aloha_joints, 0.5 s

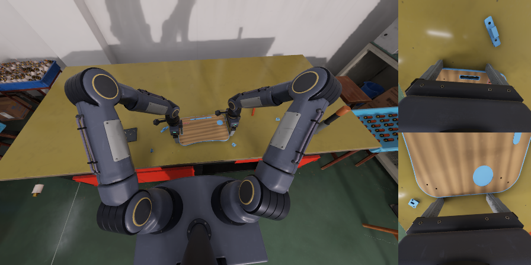R joints 16 47 14 99 -49 43 -60, 484 -234 14, 1 -1 -100, 100 5 1, 104. L joints -9 52 5 100 -40 40 -41, 462 95 16, -1 1 -100, 100 5 -1, 104. Torso joints 481. Base. Camera 41 -7 719, 51 -4 -86, -9 -100 0
[-0.155, 0.908, 0.093, 1.754, -0.704, 0.694, -0.712, 0.95, 0.276, 0.820, 0.250, 1.731, -0.852, 0.754, -1.045, 0.95, 0.481, 0.000, 0.000, 0.000]

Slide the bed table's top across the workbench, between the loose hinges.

[-0.139, 0.874, 0.098, 1.820, -0.725, 0.656, -0.742, 0.95, 0.248, 0.773, 0.227, 1.851, -0.862, 0.689, -0.939, 0.95, 0.481, 0.000, 0.000, 0.000]
